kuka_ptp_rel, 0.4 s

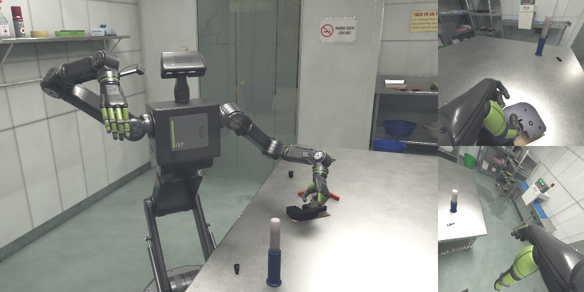R joints 4 126 29 111 -64 72 -144, 385 -303 473, 0 0 -100, 100 0 0, 96, tips 15 -12 123, 21 106 124, 4 106 125, -13 107 122, -28 104 102. L joints -18 47 27 97 92 -71 -10, 364 404 62, -7 -58 -81, -100 10 2, 22, tips 17 -21 107, 16 -73 108, 7 -43 74, -10 -40 66, -21 -39 59. Torso joints 395. Base. Camera 1484 -442 749, -88 36 -30, 39 92 -2

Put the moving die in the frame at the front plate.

L: PTP_REL {A1 -0.14, A2 0.24, A3 0.43, A4 0.38, A5 0.15, A6 -0.28, A7 0.44}
L: SET_index({index_x 0.1, index_y 1.0, index_z 0.0})
